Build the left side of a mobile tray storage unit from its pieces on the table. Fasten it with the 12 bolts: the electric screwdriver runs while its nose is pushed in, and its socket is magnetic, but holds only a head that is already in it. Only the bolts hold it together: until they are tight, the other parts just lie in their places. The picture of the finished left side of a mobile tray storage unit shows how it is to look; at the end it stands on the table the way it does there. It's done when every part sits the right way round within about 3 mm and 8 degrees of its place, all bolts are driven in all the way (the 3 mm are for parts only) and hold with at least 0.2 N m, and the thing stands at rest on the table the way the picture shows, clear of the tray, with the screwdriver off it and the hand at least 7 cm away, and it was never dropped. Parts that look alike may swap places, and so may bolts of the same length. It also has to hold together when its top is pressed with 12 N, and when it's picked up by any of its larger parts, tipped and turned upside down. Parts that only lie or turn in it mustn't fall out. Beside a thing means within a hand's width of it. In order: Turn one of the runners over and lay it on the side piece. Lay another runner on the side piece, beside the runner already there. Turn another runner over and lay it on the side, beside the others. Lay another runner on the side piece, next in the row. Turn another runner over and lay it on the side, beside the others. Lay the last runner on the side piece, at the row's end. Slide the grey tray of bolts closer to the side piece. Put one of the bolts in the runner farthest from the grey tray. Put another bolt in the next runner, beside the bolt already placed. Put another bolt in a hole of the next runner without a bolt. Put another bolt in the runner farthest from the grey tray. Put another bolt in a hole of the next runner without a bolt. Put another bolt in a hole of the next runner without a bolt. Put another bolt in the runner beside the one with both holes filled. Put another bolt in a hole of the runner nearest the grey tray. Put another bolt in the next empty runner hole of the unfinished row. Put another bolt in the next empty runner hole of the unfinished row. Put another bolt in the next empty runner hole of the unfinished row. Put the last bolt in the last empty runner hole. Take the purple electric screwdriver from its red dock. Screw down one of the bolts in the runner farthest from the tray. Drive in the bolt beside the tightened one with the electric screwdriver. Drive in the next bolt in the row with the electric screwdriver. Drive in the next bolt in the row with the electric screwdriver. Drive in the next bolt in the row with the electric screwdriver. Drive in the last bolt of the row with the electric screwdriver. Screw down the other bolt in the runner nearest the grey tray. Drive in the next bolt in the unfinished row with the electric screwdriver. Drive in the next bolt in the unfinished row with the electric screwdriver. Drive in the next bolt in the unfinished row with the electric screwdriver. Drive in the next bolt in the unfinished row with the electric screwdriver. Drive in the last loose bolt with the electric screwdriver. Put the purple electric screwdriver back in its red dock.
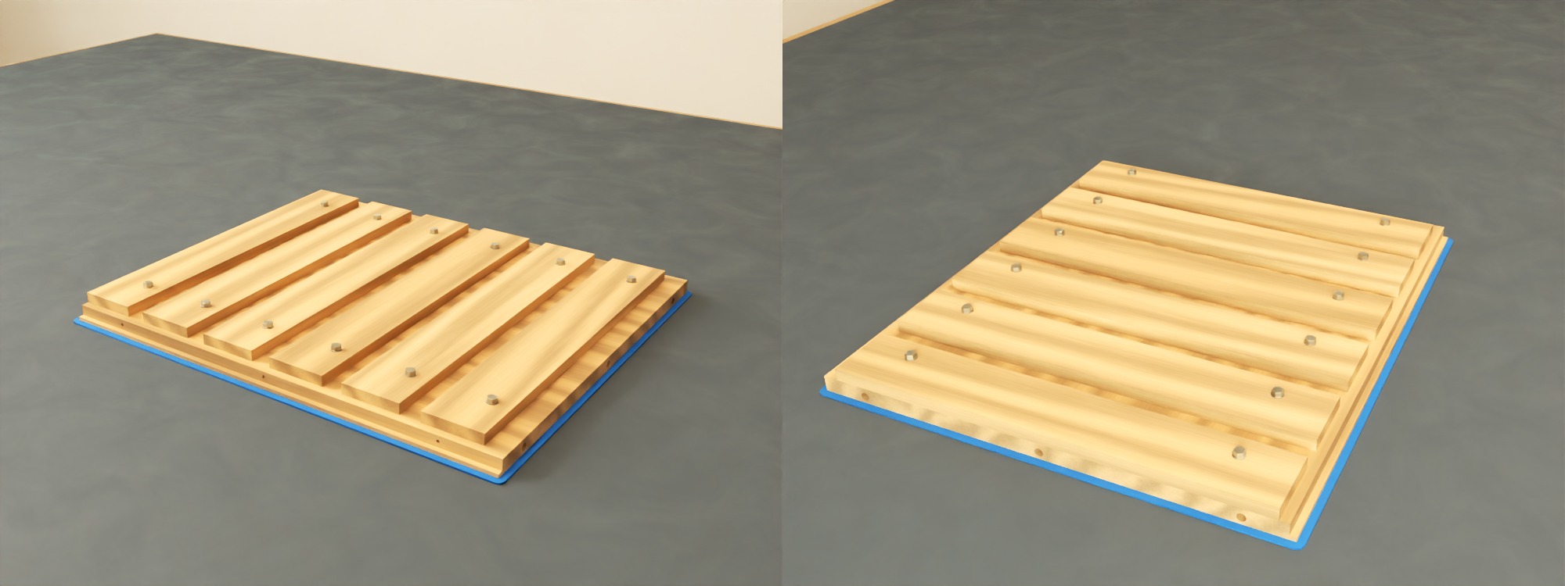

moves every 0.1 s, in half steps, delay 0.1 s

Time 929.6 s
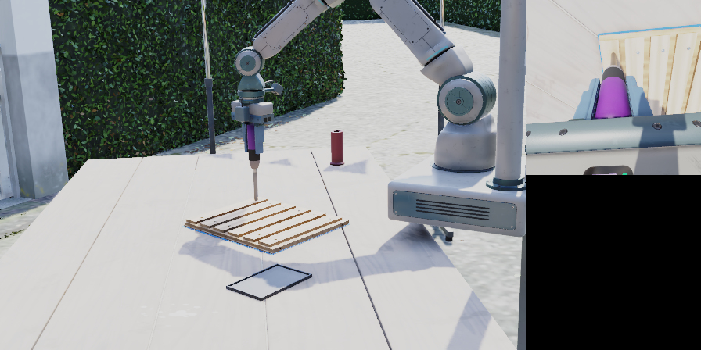C514 R486605719500600500570500429031e559496708

hold
hold
hold
hold
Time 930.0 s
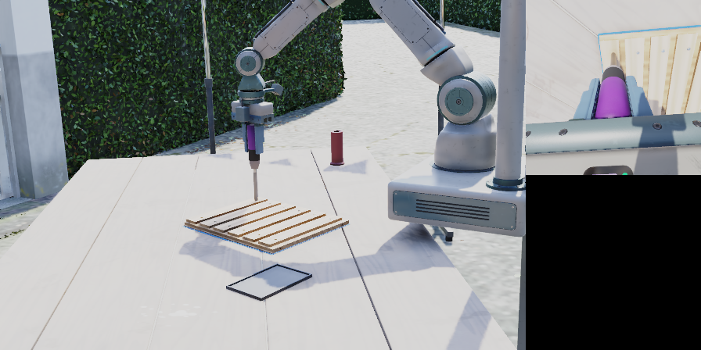C514 R486605719500600500570500429031e559496708

hold
hold
hold
hold
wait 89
